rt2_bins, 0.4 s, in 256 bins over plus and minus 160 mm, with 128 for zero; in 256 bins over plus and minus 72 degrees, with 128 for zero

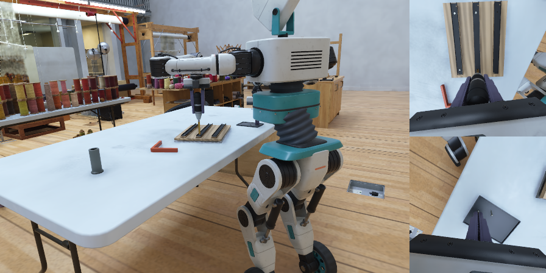R 475 -184 15, 0 0 -100, 63 78 0, 2. L 396 259 158, 0 0 -100, -58 -82 0, 37. Base. Camera -877 878 409, 86 -44 -26, -47 -88 -5

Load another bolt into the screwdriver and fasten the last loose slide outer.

0 128 128 128 128 128 128 255 128 128 125 128 128 128 235 128 128 128
